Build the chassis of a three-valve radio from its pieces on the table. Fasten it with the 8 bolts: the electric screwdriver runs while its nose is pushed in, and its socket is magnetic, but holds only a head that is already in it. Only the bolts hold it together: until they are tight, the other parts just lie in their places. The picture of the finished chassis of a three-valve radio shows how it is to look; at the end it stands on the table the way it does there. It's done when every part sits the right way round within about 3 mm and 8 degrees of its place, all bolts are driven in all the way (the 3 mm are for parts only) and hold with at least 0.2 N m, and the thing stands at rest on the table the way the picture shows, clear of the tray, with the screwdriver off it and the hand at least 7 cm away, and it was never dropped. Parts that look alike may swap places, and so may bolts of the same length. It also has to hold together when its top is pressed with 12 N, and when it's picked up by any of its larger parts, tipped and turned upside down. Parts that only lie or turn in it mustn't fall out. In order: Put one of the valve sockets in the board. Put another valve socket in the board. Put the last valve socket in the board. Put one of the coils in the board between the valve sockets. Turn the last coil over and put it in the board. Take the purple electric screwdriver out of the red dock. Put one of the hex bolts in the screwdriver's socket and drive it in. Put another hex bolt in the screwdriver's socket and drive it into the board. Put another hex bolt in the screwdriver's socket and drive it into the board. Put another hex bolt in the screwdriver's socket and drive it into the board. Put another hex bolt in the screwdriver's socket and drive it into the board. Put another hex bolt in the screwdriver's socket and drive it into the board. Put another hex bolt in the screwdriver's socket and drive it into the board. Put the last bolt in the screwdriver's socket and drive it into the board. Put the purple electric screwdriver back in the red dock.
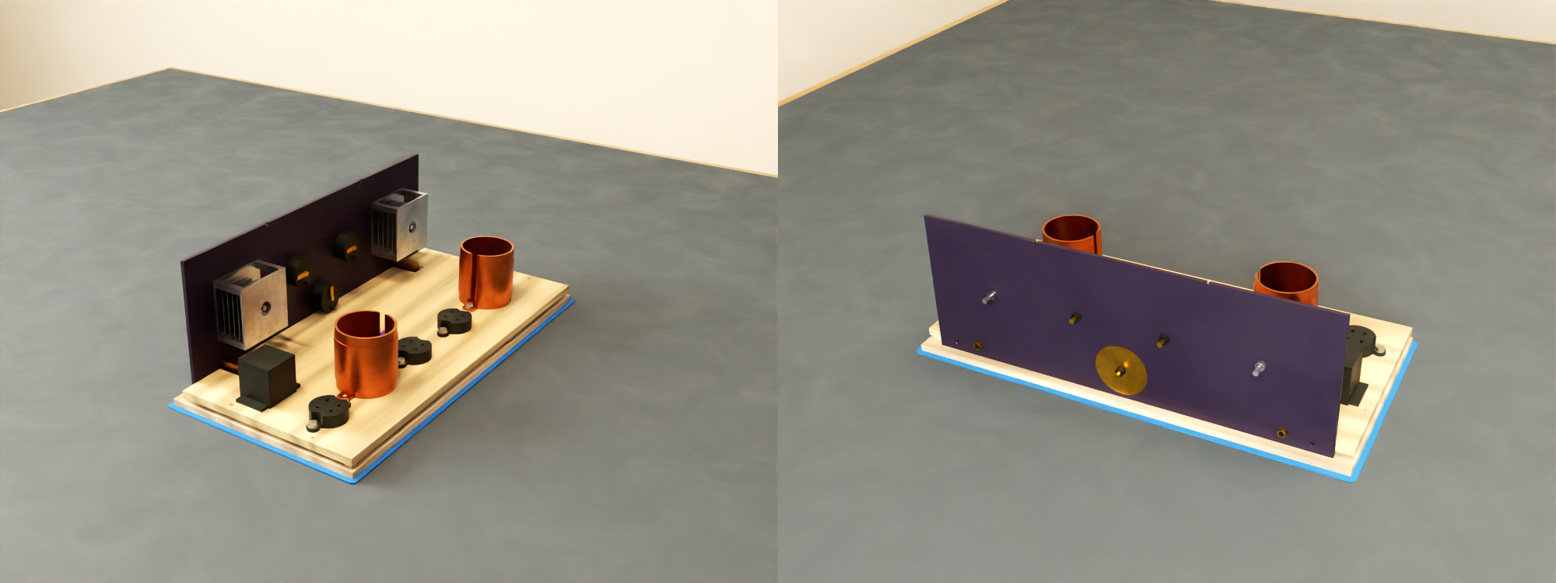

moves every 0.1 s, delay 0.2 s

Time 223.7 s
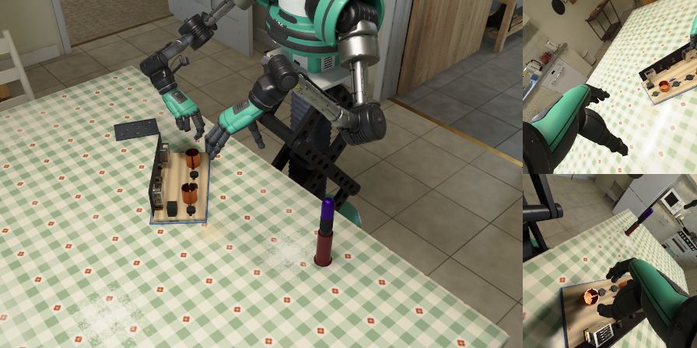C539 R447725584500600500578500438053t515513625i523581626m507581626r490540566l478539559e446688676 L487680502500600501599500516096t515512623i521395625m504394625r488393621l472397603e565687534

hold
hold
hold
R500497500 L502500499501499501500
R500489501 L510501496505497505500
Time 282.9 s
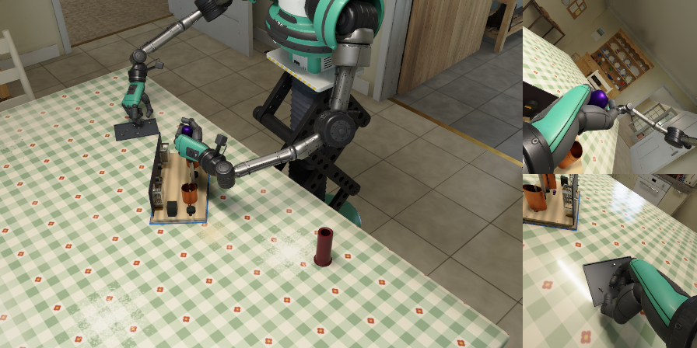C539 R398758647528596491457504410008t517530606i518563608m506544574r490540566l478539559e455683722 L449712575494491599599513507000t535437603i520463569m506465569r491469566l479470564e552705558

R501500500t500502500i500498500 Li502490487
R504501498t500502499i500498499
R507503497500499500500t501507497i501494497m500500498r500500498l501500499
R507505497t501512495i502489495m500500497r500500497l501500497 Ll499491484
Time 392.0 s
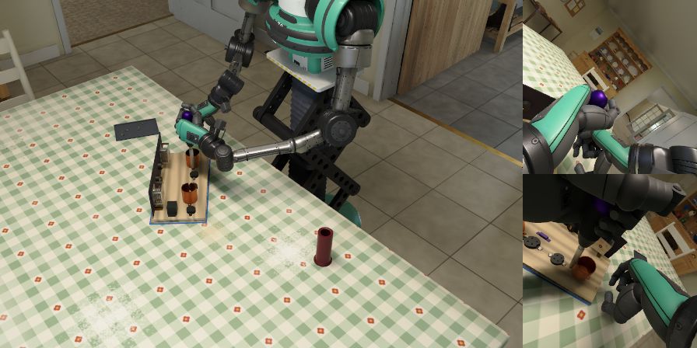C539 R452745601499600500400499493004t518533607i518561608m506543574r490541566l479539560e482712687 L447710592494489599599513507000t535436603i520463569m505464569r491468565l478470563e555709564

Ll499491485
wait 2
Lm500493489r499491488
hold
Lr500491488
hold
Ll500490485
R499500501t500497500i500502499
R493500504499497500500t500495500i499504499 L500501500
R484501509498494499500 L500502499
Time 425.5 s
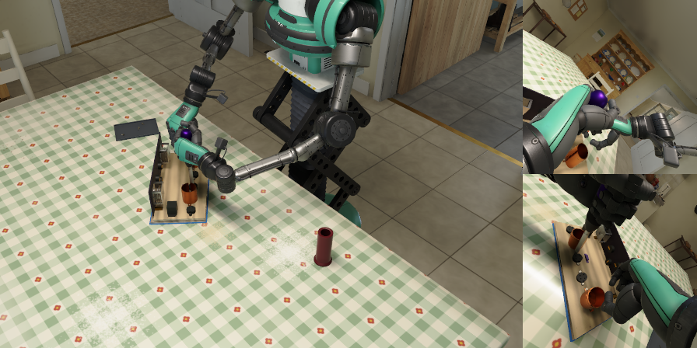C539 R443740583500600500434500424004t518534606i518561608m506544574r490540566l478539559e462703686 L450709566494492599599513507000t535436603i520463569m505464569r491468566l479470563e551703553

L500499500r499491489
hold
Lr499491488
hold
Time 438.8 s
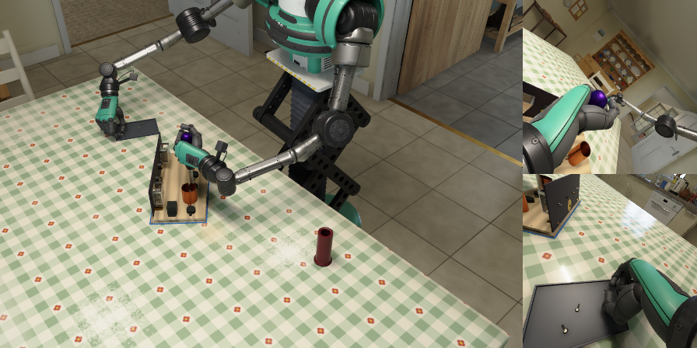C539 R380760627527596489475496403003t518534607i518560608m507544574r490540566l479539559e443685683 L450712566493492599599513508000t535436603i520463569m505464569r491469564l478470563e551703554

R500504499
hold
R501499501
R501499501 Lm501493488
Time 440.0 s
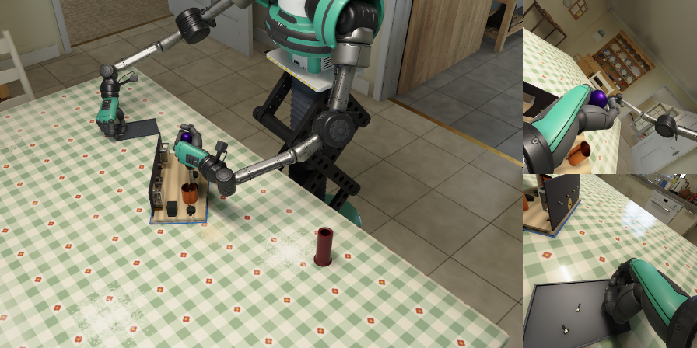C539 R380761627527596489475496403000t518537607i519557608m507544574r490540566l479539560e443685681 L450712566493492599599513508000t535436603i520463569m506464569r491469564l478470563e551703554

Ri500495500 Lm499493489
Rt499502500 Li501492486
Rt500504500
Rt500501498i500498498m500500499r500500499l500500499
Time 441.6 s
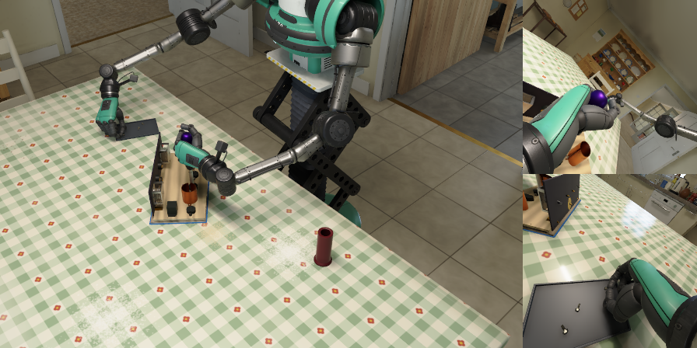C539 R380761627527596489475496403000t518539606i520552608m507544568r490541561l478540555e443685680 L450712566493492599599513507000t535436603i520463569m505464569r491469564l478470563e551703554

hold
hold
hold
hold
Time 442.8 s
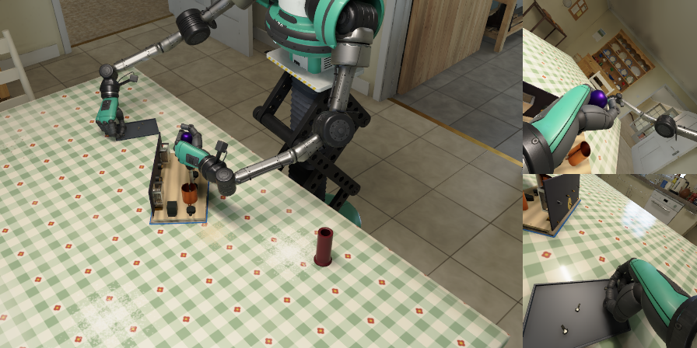C539 R380761627527596489475496403000t518539606i520552608m507544568r490541561l478540555e443685680 L450712566493492599599513508000t535436603i520463569m505464569r491469564l478470563e551703554

Lm501493489
Rt501502499
R502495500500499499500 L500494500
R505488499 L500486500m500493489
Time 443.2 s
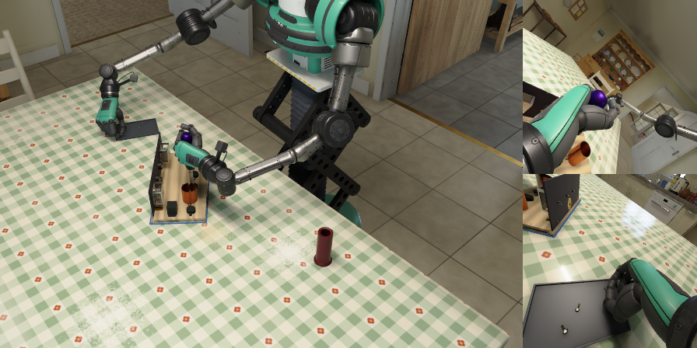C539 R380761627527596489475496403000t518539606i520552608m507544568r490541561l478540555e443685680 L450712566494492599599513507000t535436603i520463569m506464569r491469565l479470562e551703554

R516485495500497496500 L501472500l500491485
R532490491500493491500 L502460500
R543494487499491487500 L502451501499500501500
R547497485499490486500 L503449503498502502500
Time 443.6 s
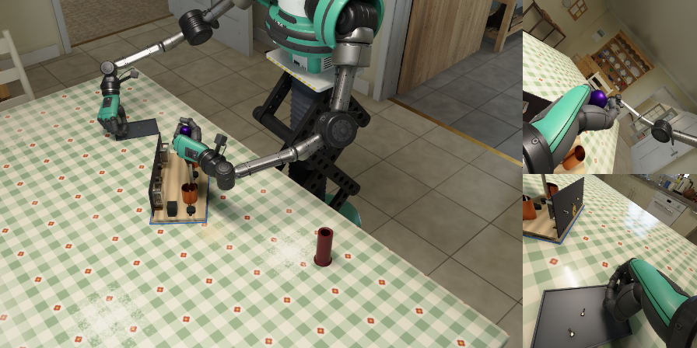C539 R390757624536593492481498402000t518539606i520552608m507544568r490541561l478540555e446688685 L450699566494492600599513507000t535436603i520463569m506464569r491469565l479470562e554702552

R547497484500490486500 L507469514496507506500
R546497485500490487500 L513500527492513512500e493500502
R542497486499491487500 L516523536489516516500m499493489
R537497488499492488500 L517529538489518517500
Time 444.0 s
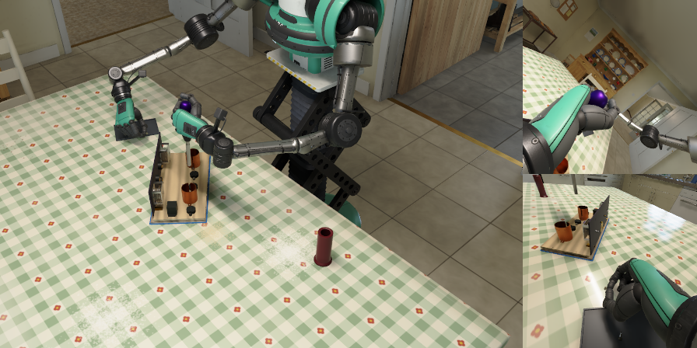C539 R408755619551586497494501400000t518539606i520552608m507544568r490541561l478540555e450693686 L453690572504498600598522497000t535436603i520463569m506464569r491469565l479470562e554701550

R532497490500493490500 L518531538489518517500r498490490
R527497492500494492500 L518531538488518517500
R521500493500496493500 L518532538488518517500
R514502494500497495500 L518531538488518517500
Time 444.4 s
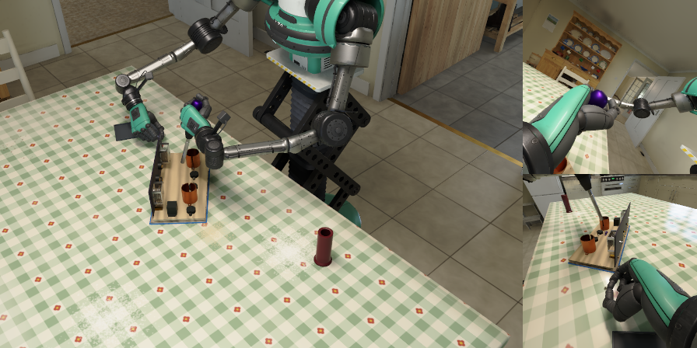C539 R422754615563577503504501400000t518539606i520552608m507544568r490541561l478540555e453696684 L461704588526518595585541469000t535436603i520463569m505464569r491469564l479470562e548703555

R508503497 L518531538488518518500
L518530538488517518500e490501507
L519530538488517517500m500493489
L519530538488517517500i501491487
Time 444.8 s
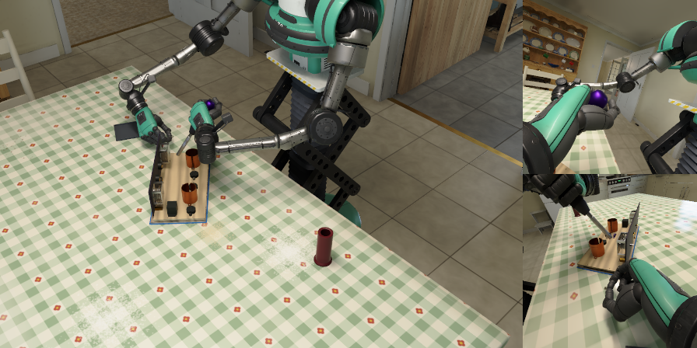C539 R426755614567574505507500400000t518539606i520552608m507544568r490541561l478540555e454697682 L469718604542541581562553442000t535436603i520463569m505464569r491469564l479470562e544704559

L518529536489516516500r499490490
L516525533490515515500
L513522528492513513500
L508519523493510510500
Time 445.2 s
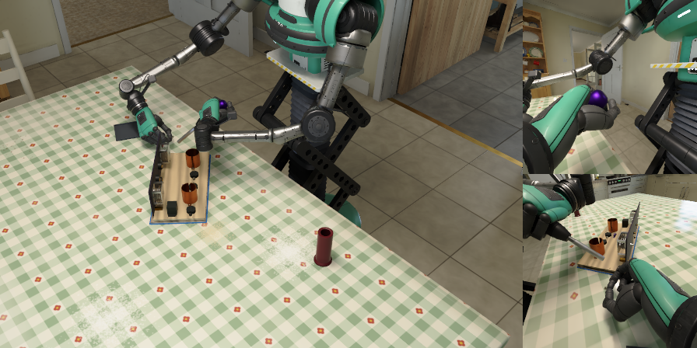C539 R426755614567574505507500400000t518539606i520552608m507544568r490541561l478540555e454697682 L477732618548562563534553422000t535436603i520463569m505464569r491469564l479470562e541705564

L500516514495506507500r499490491
L492511506497503504500
L490507501
hold
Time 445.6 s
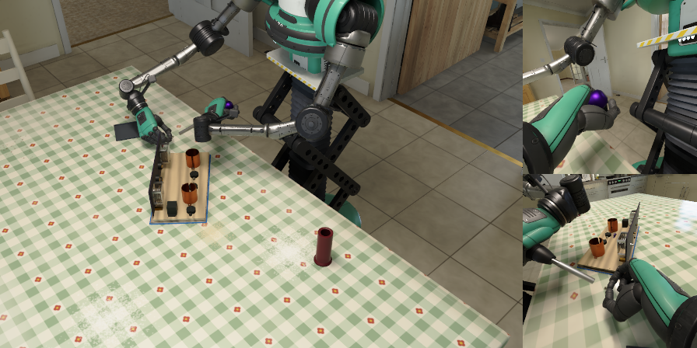C539 R426755614567575505507500400000t518539606i520552608m507544568r490541561l478540555e454697682 L477739625547570553520550416000t535436603i520463569m505464569r491469564l479470562e537705567

hold
L500498500500500502500
Lm501493489l500490486
hold
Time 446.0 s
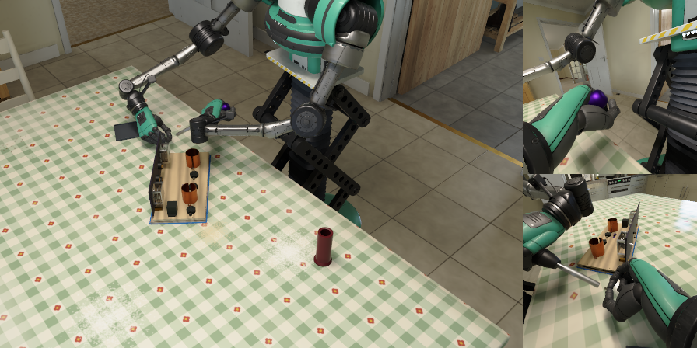C539 R426755614567574505507500400000t518539606i520552608m507544568r490541561l478540555e454697682 L476740625547571553520550416000t535436603i520463569m505464569r491469564l479470562e535705568

hold
hold
hold
Lm500493489
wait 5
Lm499493489
hold
hold
hold
hold
Li501492486
Rt500503499i500497498 L500501500500500500500
Rt501504498m500500498r500501498l500501498 L497503499l500491485
Rt501505498i501496497m500500497 L495505499m500493489
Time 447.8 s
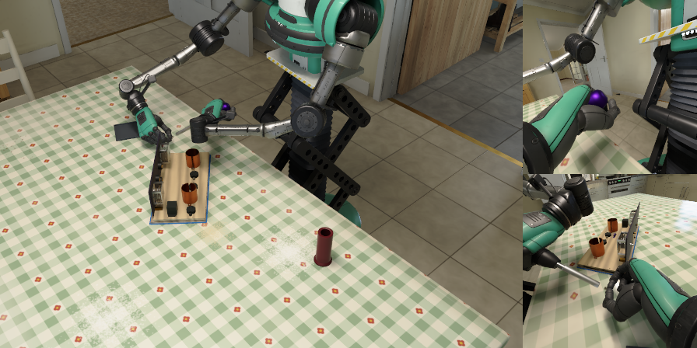C539 R426755614567574505507500400000t518539606i519552608m507544568r490541561l478540555e454697682 L476740625547570553520550416000t535436603i520463569m505464569r491469564l479470563e535705568

R500499500r500501497 L496503499
Rm500501497l500501498
Rr500501498
Ri500495497r500501498 L500499500
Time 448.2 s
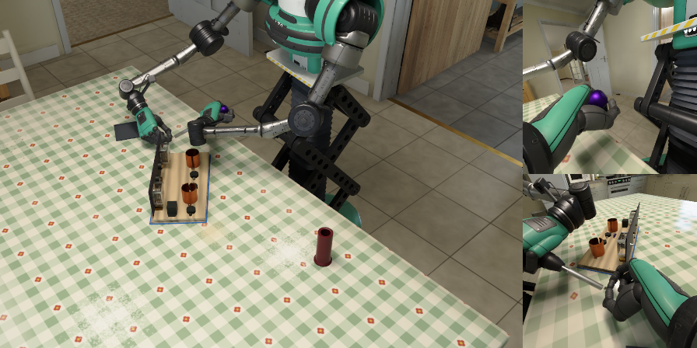C539 R426755614567574505507500400000t519539606i520552608m507544565r490542558l478541553e454697682 L474742624547570553520550416000t535436603i520463569m505464569r491469564l478470562e533704569

Rl501500499
R500500500m500500499r500501499
hold
Lm501492490
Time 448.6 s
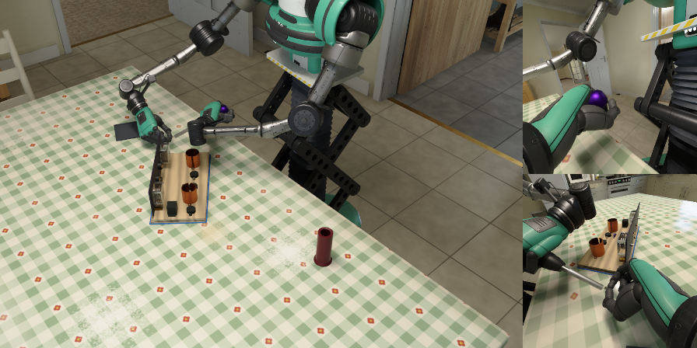C539 R426755614567574505506500400000t518539606i519552608m507545563r490543556l478542551e453697682 L474742624547570553520550416000t535436603i520463569m505464569r491469564l478470562e533704569

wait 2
Lm500493489
L498498500
L496498500
L496499500
L497501500
L497501500
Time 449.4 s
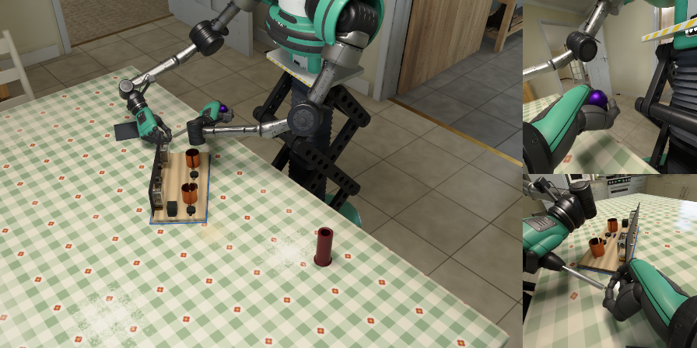C539 R426755614567574505507500400000t518539606i519552608m507545563r490543556l478542551e453697682 L473741624547570553520550416000t535436603i520463569m506464569r491469564l478470562e532704569

L497500500
R501499500
hold
Lm499493489
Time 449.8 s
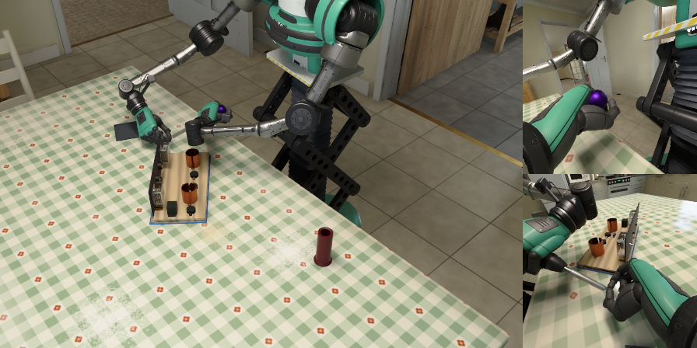C539 R425755614566575505506500400000t518539606i519552608m507545563r490543556l478542551e453696682 L472742625547570553520550416000t535436603i520463569m506464569r491469564l478470562e531703569

hold
hold
hold
Lm500493489
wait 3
Rt502509495i502491494m500500501r500500501l500499501
Rt503514491i503487490 L499500500
Rt503515491i503486490 L498501500
Rr500500499l500500499 L498502500m500493488
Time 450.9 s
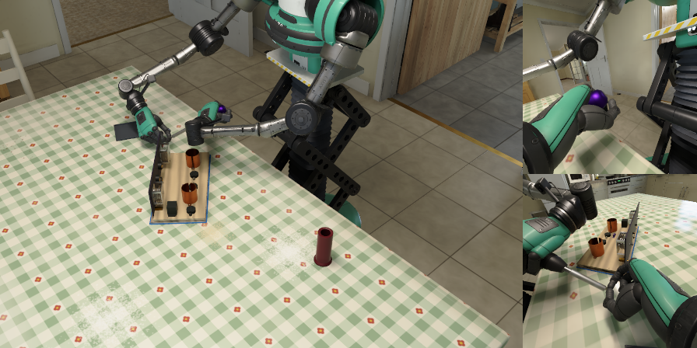C539 R425755614567575505506500400000t518540606i519552608m507545563r490543557l478541552e453696682 L472742625547571553520550416000t535436603i520463569m505464569r491469564l478470562e531703569

L497502500
Rm500500499 L496501500
L496501499
L496501499
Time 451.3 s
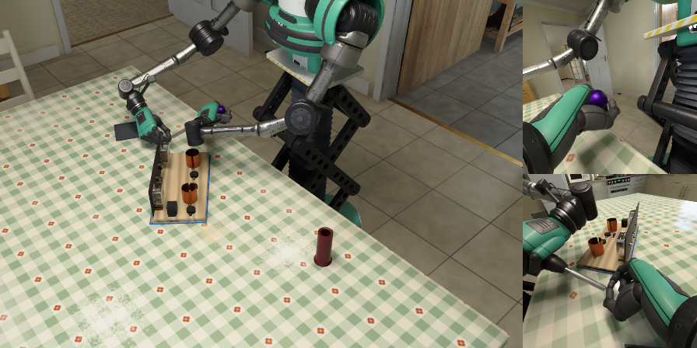C539 R425755614566575505506500400000t518540606i519552608m507545563r490543556l478541551e453696682 L472743625546571553520550416000t535436603i520463569m505464569r491469564l479470562e531703570

hold
Li502492486
hold
hold
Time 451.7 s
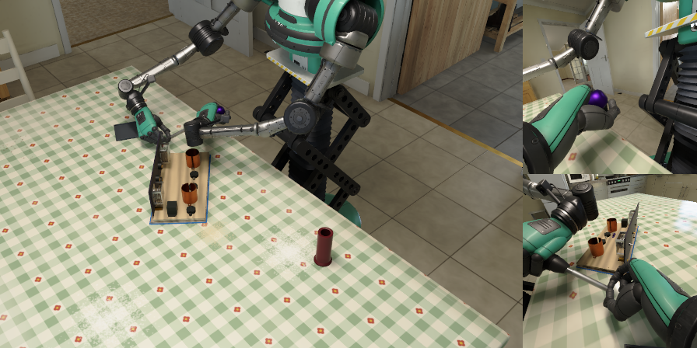C539 R425755614566575504506500400000t517540606i519552608m507545562r490543556l478541551e453696682 L471743625546571553520550416000t535436603i520463569m505464569r491469564l479470562e530703570

L500499500
L501498500r499490490
L502497499
L502497499i501492487l500491486
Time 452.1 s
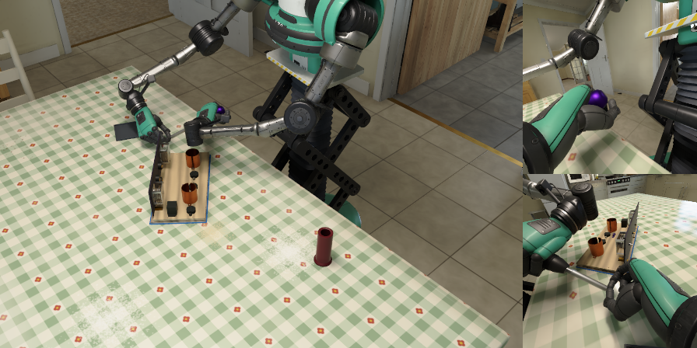C539 R425755614566575504506500400000t517540607i519552608m507545562r490543556l478541551e453696682 L471743625546571553520550416000t536436603i520463569m505464569r491469564l479470562e531703570

hold
R502500500
L500499500
hold
hold
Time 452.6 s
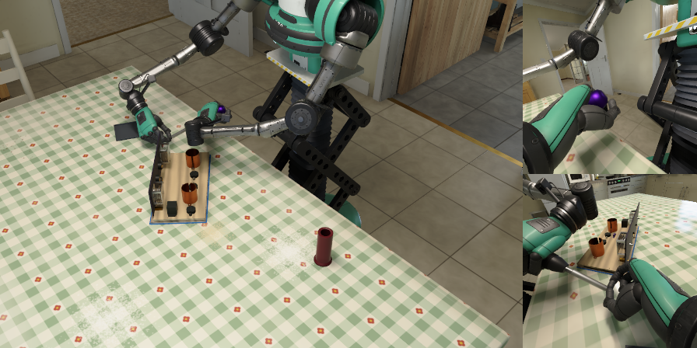C539 R426755614567575505506500400000t518540607i519551608m507545562r490543556l478541551e453697682 L472742625547570553520550416000t536436603i520463569m505464569r491469564l479470563e531703570

Li501492486
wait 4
Rt502511494i502489493
Rt501504498i501496498 L501498499i500492486
Rt500499500i500501500 L501497499m500493489r498490491
Rt500498500 L502496499
Rt500498500i500503500 L503496500
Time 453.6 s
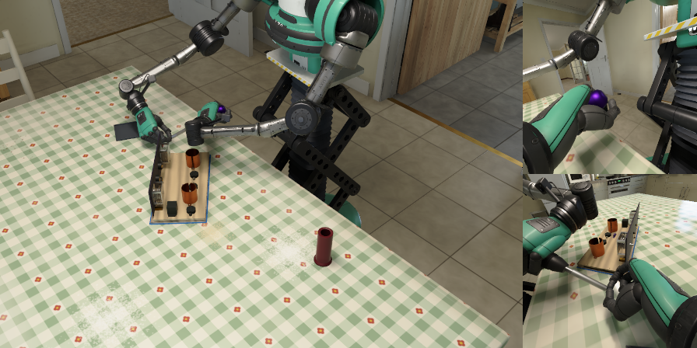C539 R426755614567574505507500400000t518540607i520552608m507545562r490543556l478541551e454697682 L472742624547570553520550416000t535436603i520463569m505464569r491469564l478470563e531703569

Rt500497500i500503500 L505496500
Rt500494500i499507500m500500502r500499501l500499501 L506495500i501492486
Ri499507500m500499506r500497503l501498503 L506495500
Rt500497500i499505500m500498507r500498506l501499505 L506495501r499490491
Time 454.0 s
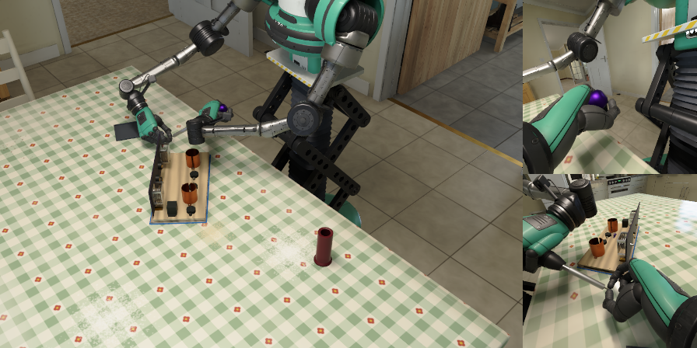C539 R426755614567574505507500400001t518535607i519557608m507545563r490542556l478541551e454697682 L474740624547570553520550416000t535436603i520463569m505464569r491469564l478470563e533704568

Rm500499507r500499504l501499504 L505497500
Rm499500506r500500503 L502498500
Rr500500502l500500503
Rr500500502
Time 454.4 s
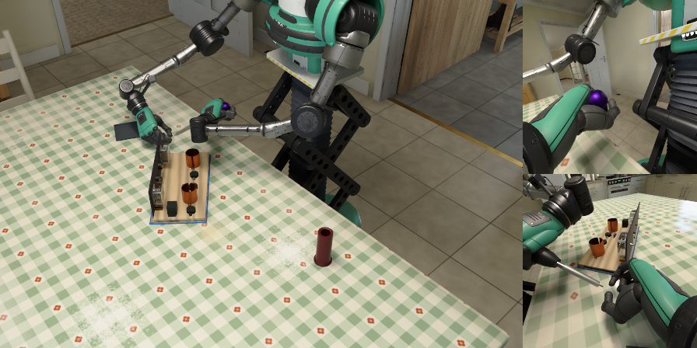C539 R426755614567574505507500400003t518533607i518561608m507543571r490540561l479539556e454697682 L476739625547570553520550416000t535436603i520463569m505464569r491469565l478470563e535705568

Rm500500501r500500502l500500503
Rr500500502 Ll500491485
Rr500500502 Li502492486
Rr500500502 Lr499490490
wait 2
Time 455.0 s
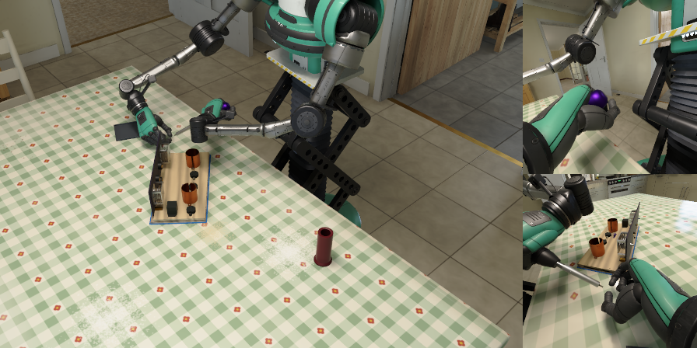C539 R426755614567574505507500400004t518533607i518561608m506543574r490540566l478539559e454697682 L476739625547570553520550416000t535436603i520463569m505464569r491469564l478470562e535705568

hold
hold
hold
Li501492487
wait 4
Lr499490491
hold
hold
hold
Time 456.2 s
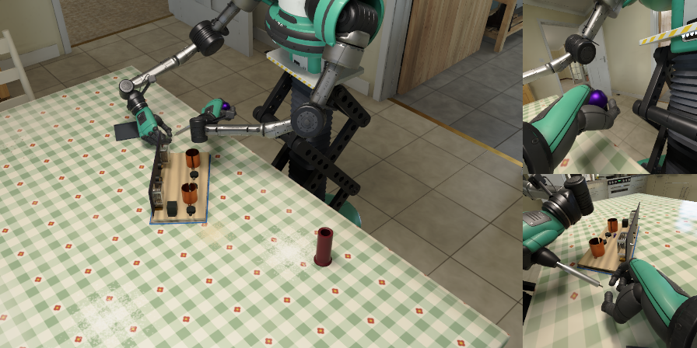C539 R426755614567574505507500400004t518533607i518561608m506543574r490540566l478539559e454697682 L476739625547570553520550416000t535436603i520463569m505464569r491469564l478470562e535705568

Li501492486
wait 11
Li500492486
hold
hold
hold
hold
Li501492486
hold
hold
R500497500 L501498499
R501489499500501501500 L504491497501498500500e507500491
R502478496501504502500 L504483491502496497500e510497483
